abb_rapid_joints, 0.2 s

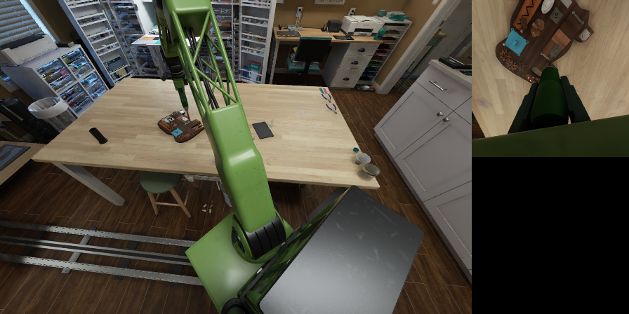R joints 13 37 95 1 47 -76, 866 -183 179, 1 1 -100, 89 -46 0, 37. Torso joints 555. Base. Camera -2 145 710, 48 -41 -78, -65 -76 0
MoveAbsJ [13.0,37.2,95.2,1.0,47.5,-75.9], vmax, fine, tool0;
g_MoveTo 37.0;
Set_torso [555.0];
Set_base [0.0,0.0,0.0];

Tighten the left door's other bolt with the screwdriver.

MoveAbsJ [13.0,37.2,95.3,0.9,47.3,-75.8], vmax, fine, tool0;
g_MoveTo 28.7;
Set_base [0.2,0.1,0.0];
